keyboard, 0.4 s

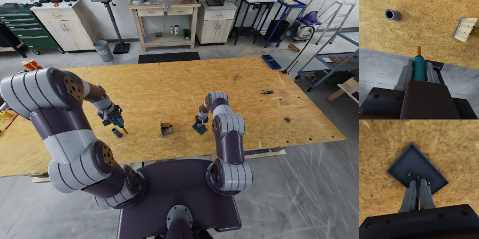R 172 884 509, 0 100 0, -99 0 -16, 10. L -348 584 356, 0 100 0, 99 0 12, 30. Base. Camera 911, 0 84 54, 100 0 0

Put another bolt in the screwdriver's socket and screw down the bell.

R> f1 L> x30
